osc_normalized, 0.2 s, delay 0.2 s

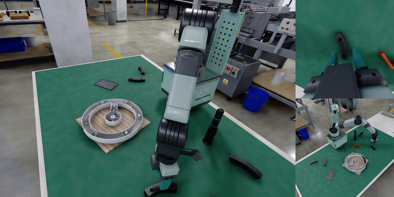R 438 368 80, 1 0 -100, -35 -94 0, 49. Camera 659 572 616, -45 -67 -58, -85 52 6

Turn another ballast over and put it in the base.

[0.000, 0.000, -0.019, 0.000, 0.000, 0.014, -0.11]
